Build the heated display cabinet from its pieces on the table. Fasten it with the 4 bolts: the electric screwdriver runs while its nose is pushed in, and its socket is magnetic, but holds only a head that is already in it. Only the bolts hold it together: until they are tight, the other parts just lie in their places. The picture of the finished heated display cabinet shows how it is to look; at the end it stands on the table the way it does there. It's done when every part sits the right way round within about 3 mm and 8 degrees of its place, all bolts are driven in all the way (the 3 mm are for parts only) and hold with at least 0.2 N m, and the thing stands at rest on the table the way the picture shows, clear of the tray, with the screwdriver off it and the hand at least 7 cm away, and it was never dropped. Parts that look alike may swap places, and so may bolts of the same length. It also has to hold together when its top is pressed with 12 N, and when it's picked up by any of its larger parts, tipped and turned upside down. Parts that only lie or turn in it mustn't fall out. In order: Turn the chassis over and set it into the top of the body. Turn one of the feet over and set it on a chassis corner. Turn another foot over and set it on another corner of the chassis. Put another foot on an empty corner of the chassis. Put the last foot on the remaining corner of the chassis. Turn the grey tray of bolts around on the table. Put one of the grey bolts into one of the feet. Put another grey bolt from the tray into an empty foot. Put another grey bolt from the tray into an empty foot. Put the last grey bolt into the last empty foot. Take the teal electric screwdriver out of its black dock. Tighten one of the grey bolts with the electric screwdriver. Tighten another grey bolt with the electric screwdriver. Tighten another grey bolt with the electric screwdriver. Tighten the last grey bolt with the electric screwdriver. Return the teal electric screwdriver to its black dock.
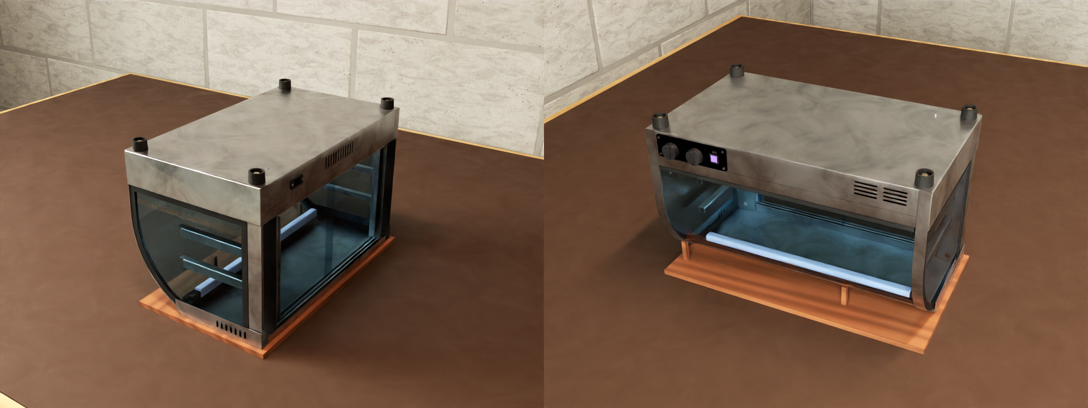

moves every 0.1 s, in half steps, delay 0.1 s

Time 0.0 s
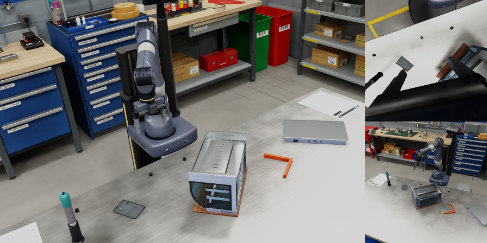C530 R452703590500600500583500555110e450626672

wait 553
R502500500500498500500
R507500504501492502500
R519502507502482507500
R529504509503472511500
R540506514505462514500
R548506521506454516500
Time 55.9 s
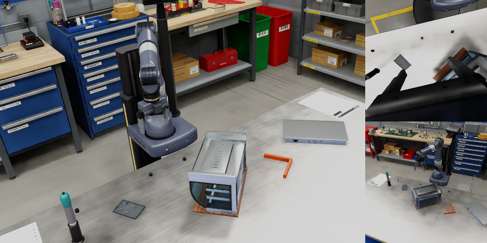C530 R457704592493600502573504568110e450626672

R552506522508448518500
R554506522509444521500
R554506522509444521500
R552506522508446518500
R550508521508444518500
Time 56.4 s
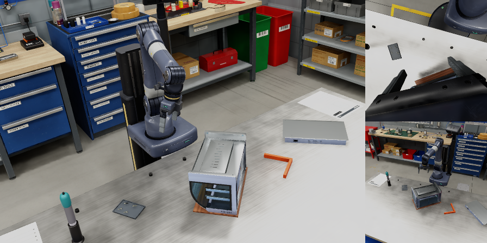C530 R470705597476597501535507593110e452626671

R550508521509444521500
R552506524509446521500
R551506526507446520500
R549506525507446522500
R549504525507446522500
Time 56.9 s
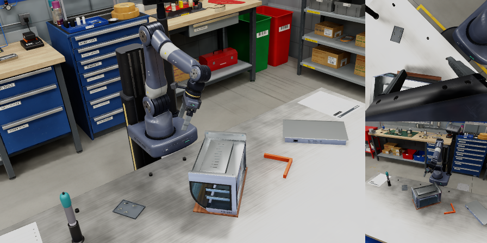C530 R484707603459591492483501599110e456626669

R549504525509446523500
R549504527506446524500
R551506526506446524500
R554504524506448524500
R556504523506448526500
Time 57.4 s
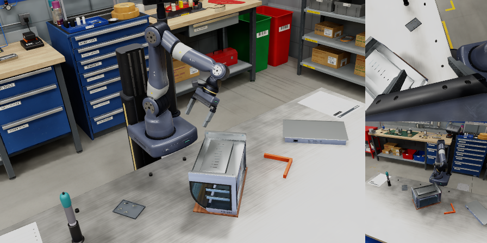C530 R498708610448581473438486577110e463627667

R559504521504448526500
R562508522504448526500
R564510525503448528500
R567514528501448529500
R571520529501450529500
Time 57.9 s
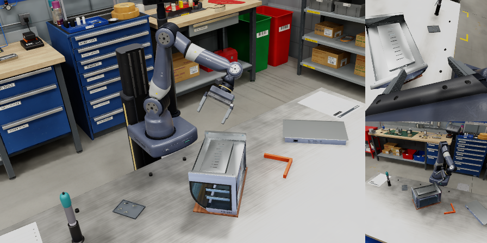C530 R515710616448569449415464539110e475630668

R573524531501450529500
R574526533498450531500
R577526536496450530500
R581528539496450530500
R580530543494452530500
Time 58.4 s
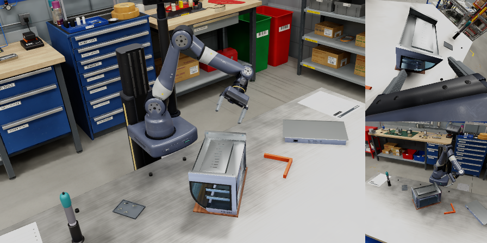C530 R538717625461553424423437496110e494637675

R581530546492452531500
R578530549491454529500
R577530553491456527500
R577528555489458528500
R574528556487460526500
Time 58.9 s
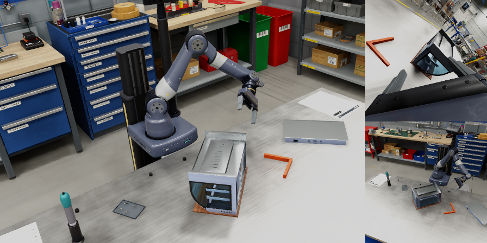C530 R559725637482540410448419475110e506645683

R571528562487462526500
R570528565487462526500
R568528567486464523500
R565528568486464521500
R564528572484466521500
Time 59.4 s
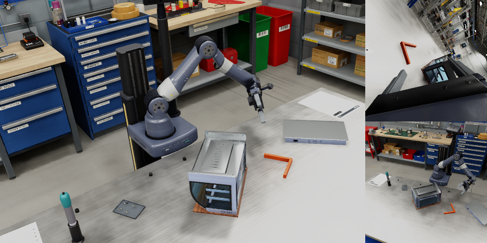C530 R579732654507526404480406473110e516658695

R560528573482466520500
R557528575482468520500
R553526575483470518500
R548526572483472516500
R541528558486476513500
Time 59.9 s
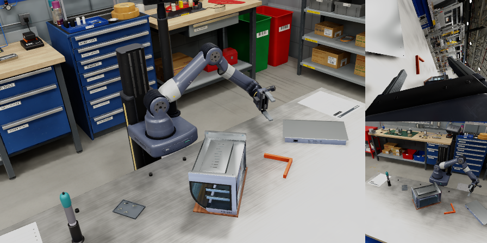C530 R596740675532515406506401486110e522671707

R537536542489482510500
R529544522492488506500
R523546506497492503500
R515536498
R507522496
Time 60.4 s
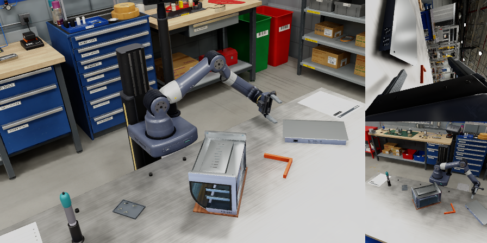C530 R605751685544510411516401496110e526683712

hold
R499500498
hold
hold
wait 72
R501500496
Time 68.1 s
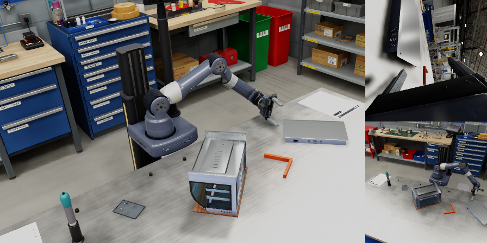C530 R607754684545511411516401496110e528686712

R508500492
R518502488
R527502484
R532502479
R531502477
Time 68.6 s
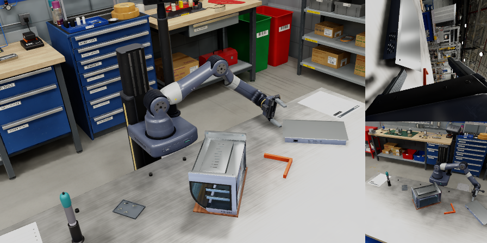C530 R611755681544511411516401496110e529688710

R526504480
R520502485
R513500491
hold
R500498500
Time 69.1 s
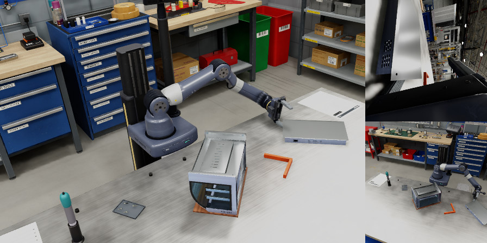C530 R617755677544511411516401496110e532692707

R498498500500500500460
R498498500500500500460
R498498500500500500460
R498498500500500500460
R500498500500500500460
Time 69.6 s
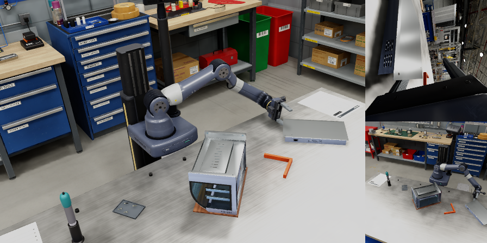C530 R617756677544511411516401496082e532692707

R500498500500500500460
R498498500500500498460
R499498498500500498460
R499498498500500500460
R498498500500500500460
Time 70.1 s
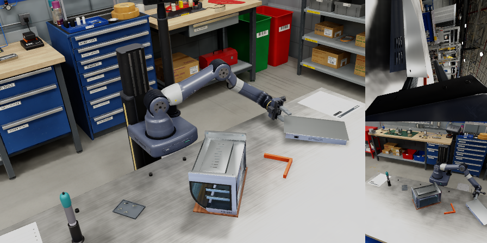C530 R617755677544510411515401496036e532692707

R498498500
hold
hold
hold
hold
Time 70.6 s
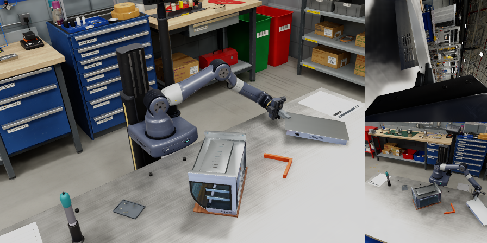C530 R617755677544510411515401496000e532692707

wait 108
R498492500499500496500
R498484500498500491500
R498472500498500485500
R498464500495500480500
R498466500495500480500
R498476501496500484500
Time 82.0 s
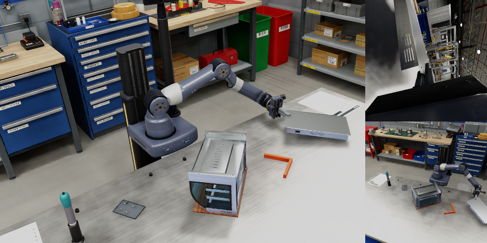C530 R617751677545505411507400498000e531691707

R498484501499500489500
R498492500
hold
R499498498497500497500
hold
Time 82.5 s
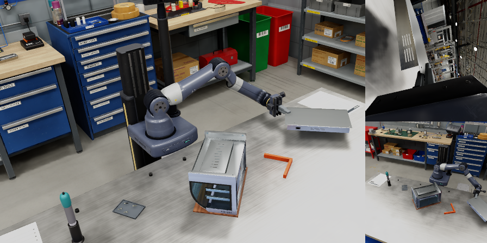C530 R617748677545501411500400499000e531690707

R498496500499500496500
hold
hold
R498498500
B499497500
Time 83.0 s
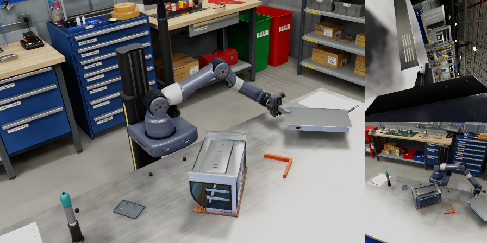C530 R617748677546500411500400500000e531691707

B495487500
B490472500
B486459500
B483451500
B481447500
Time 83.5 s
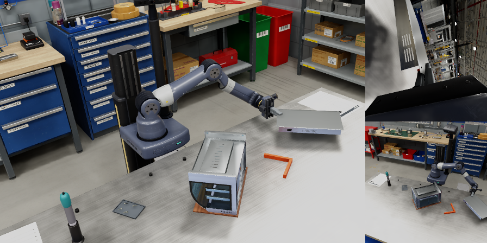C530 R603748674545500411500400500000e520690704

B481445500
B483449500
B485457500
B489469500
B494482500
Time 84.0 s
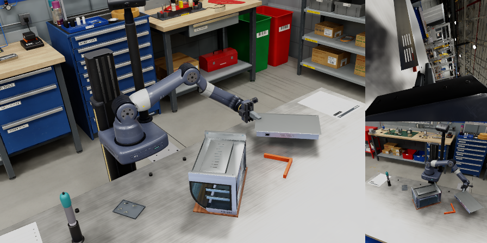C530 R576748667546500411500400500000e493691697

hold
hold
hold
hold
hold
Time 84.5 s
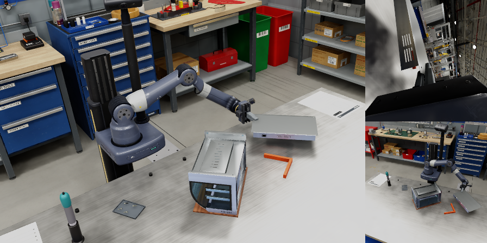C530 R574748666546500411500400500000e488691696

hold
hold
hold
hold
hold
hold
hold
R498498500
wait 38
R498492500499500496500
R500484500498500491500
R500470500497498487500
R502458500498496483500
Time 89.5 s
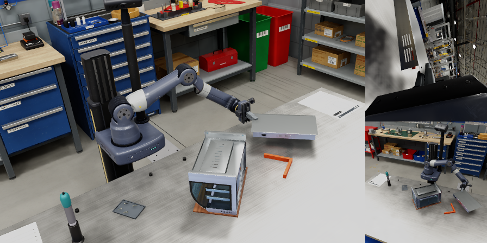C530 R574747666545499411498400500000e488690696

R504444499497496479500
R504434499496496474500
R504420501495496470500
R504410501496496466500
R502406499497494464500
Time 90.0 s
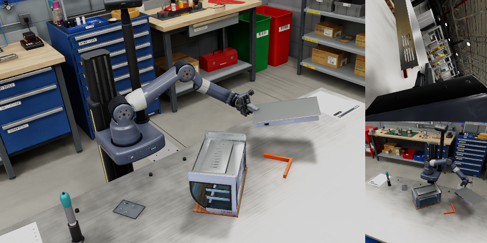C530 R575732666548488413480402502000e486684695

R500404498495494464500
R499402498495494464500
R499400498495494462500
R495402495497494462500
R493402494497494464500
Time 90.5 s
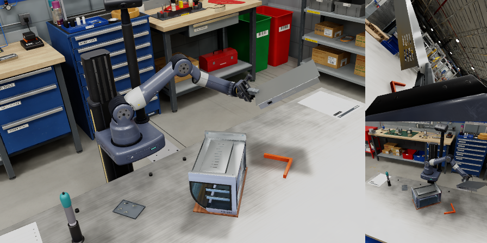C530 R576706666546470417449414503000e483675692

R490402491497494464500
R486404490499494463500
R480406489499494463500
R475404485499494463500
R472406480499494465500
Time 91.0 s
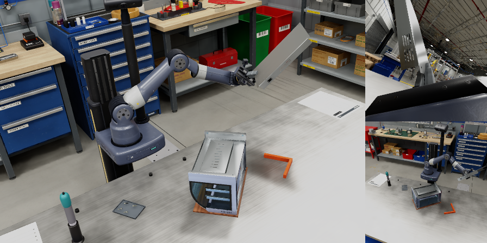C530 R573681664539454420424435500000e479667688

R471408478499494465500
R469412478501496465500
R465414475501496463500
R461416474501496465500
R458416471501496465500
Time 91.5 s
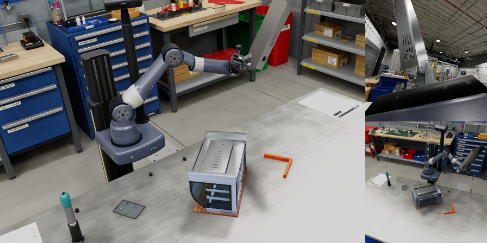C530 R565657659526443422407463496000e474659684

R457420468501496465500
R456422464501496465500
R452424463502496468500
R450426462502498468500
R448430460502498468500
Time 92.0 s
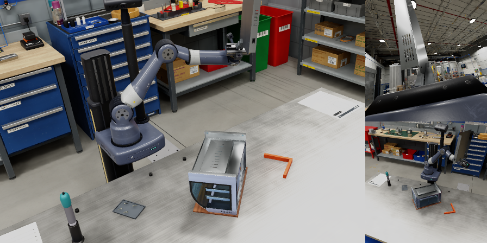C530 R554635650510438422400494492000e467651678

R447434457504498468500
R444438455504498468500
R442440454504500468500
R440442454504500470500
R438446451504500470500
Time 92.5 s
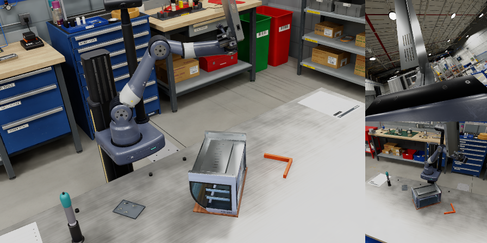C530 R539618639492441420404525491000e461644673

R437452449506500470500
R435456446506500470500
R433456446506502469500
R433460446507502471500
R433464448507502471500
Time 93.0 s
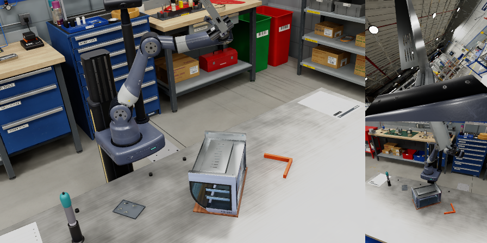C530 R522606625475450417415553493000e452638668

R431470447507502471500
R429474445508502469500
R426476444510502469500
R425480446510502469500
R427486446512504470500
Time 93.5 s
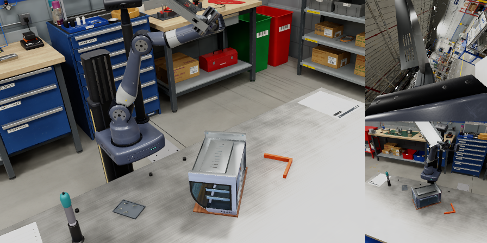C530 R504598610461468414435576500000e443634664

R429490447512504470500
R432496450512502470500
R433502454514502470500
R437504457516502471500
R443506458516502471500
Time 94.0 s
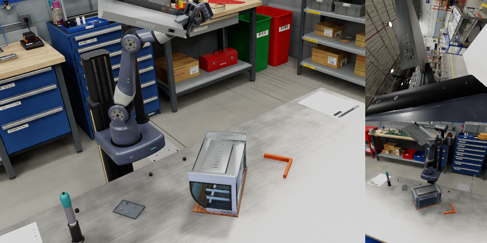C530 R485597596453493412462592512000e434630661

R446510459514500470500
R451514465515500473500
R455516468517500473500
R460520471517500473500
R465522475515498473500
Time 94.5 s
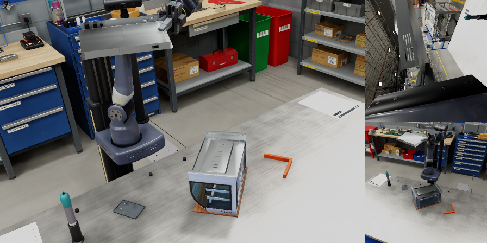C530 R472601586456521413491596528000e426628659

R473522477515498473500
R478522480517496475500
R486524484519496476500
R489524487519496474500
R495524488519494476500
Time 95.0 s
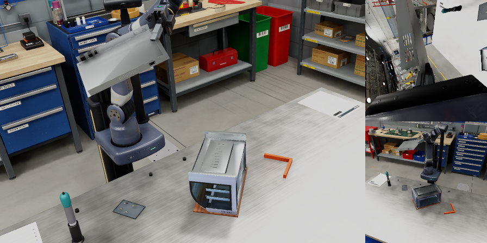C530 R465608580469547417517588544000e420627659

R501524490519492476500
R506524491519492476500
R512524495519492476500
R515524498521492476500
R520522501520490478500
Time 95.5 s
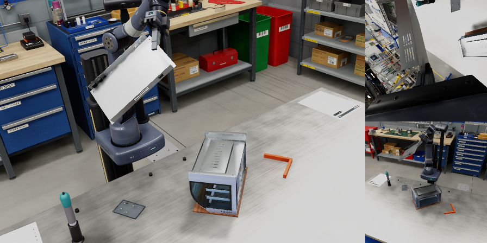C530 R467616577490567427535571561000e417627658

R525520500520490478500
R527520501521490476500
R529520501520490478500
R530520504520488478500
R534520505522488479500
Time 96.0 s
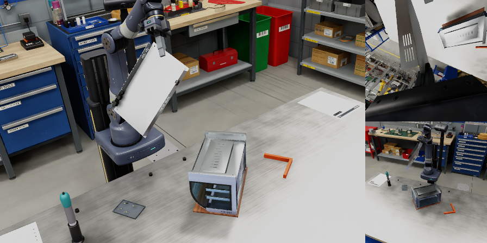C530 R474622578516580442543547577000e416627656

R534518503524488479500
R535518501524488479500
R533518500522488479500
R533518500523490481500
R533518498523490481500
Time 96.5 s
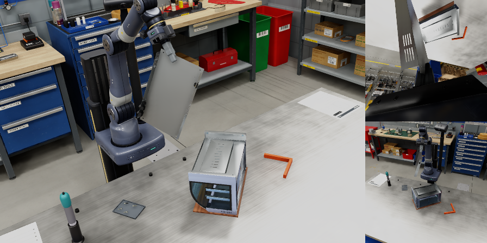C530 R485628578541584464540519590000e417627652

R534518496524488479500
R532520496526490480500
R531518491528490480500
R528520489527490482500
R524520488527492482500
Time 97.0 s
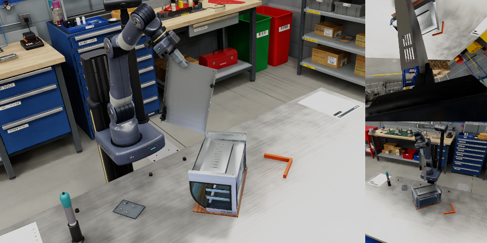C530 R495633577560579490532488594000e420629644

R524522486528492480500
R518518488520494485500
R506508493510498494500
hold
R498498501501500502500
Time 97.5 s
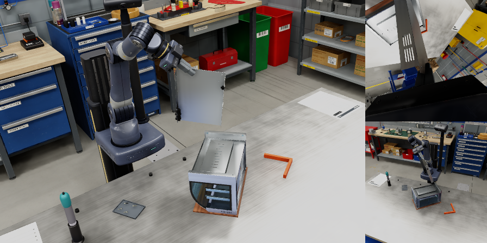C530 R500638573571570509523465591000e422632636

hold
R498498501
hold
R498500500502500499500
R506510491514498493500
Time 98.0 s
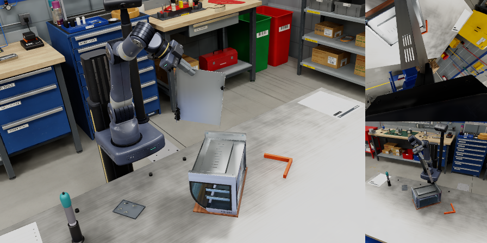C530 R500638573570571509524465591000e422632635

R513522481526496486500
R515532473532496481500
R514536470532496481500
R510538468531498483500
R507542465533500484500
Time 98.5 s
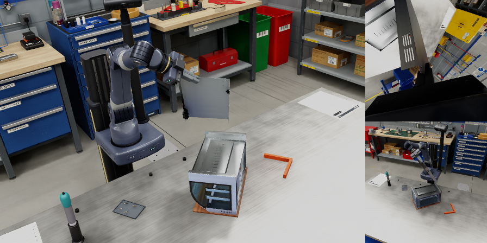C530 R504645568578558525515444582000e424636627

R505546464533500486500
R504552462535500486500
R501558463535500486500
R499562463534502488500
R499566463534502488500
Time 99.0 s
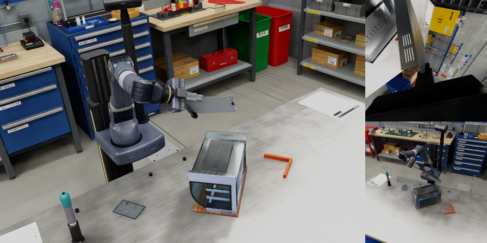C530 R506659558585536539505421561000e426645613

R497568464534504490500
R494574466535504492500
R495574472533504492500
R494578474533504494500
R493580478533504494500
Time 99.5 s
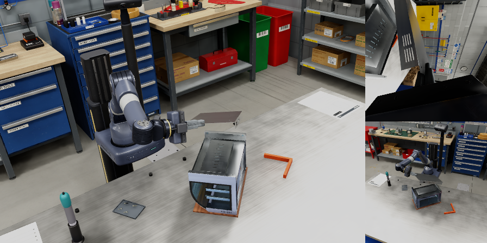C530 R505678548589515544499406534000e427655601

R495580480532504496500
R496580483530504495500
R495576486526502496500
R495570488521502497500
R496556493517502498500
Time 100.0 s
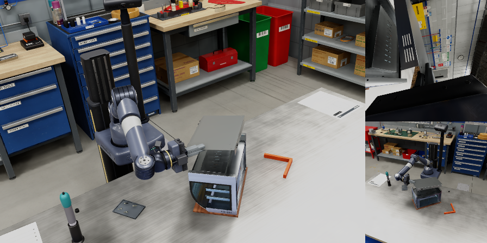C530 R504701542590499543496400508000e428668591

R497546497513502497500
R498532500
R498522501
R498510501
hold
